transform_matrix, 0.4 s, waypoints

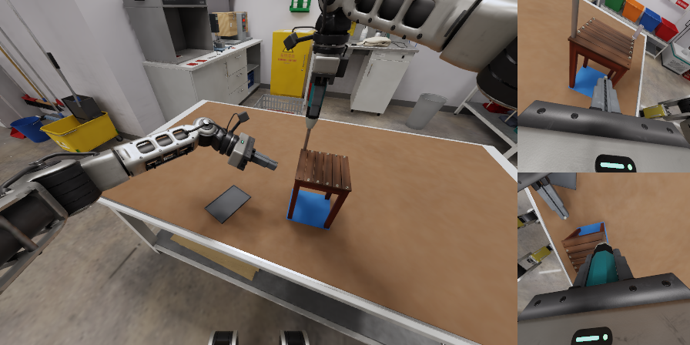R 563 -147 341, 1 0 -100, 96 -27 1, 34. L 498 -40 197, -14 -89 -43, -99 10 12, 2. Base. Head 0 44. Camera 121 0 531, 72 0 -70, 0 -100 0
right matrix: 0.273 0.962 0.014 0.563 0.962 -0.273 -0.002 -0.147 0.002 0.014 -1.000 0.341; gripper: 0.034
left matrix: 0.066 -0.987 -0.144 0.498 -0.446 0.100 -0.889 -0.040 0.892 0.123 -0.434 0.197; gripper: 0.002
base: 0.000 0.000 0.000
head: -0.001 0.770

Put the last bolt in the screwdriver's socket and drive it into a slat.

right matrix: 0.273 0.962 0.010 0.563 0.962 -0.273 -0.002 -0.146 0.001 0.010 -1.000 0.336; gripper: 0.001
left matrix: -0.025 -0.966 -0.258 0.488 -0.230 0.257 -0.939 -0.073 0.973 0.036 -0.229 0.225; gripper: 0.000
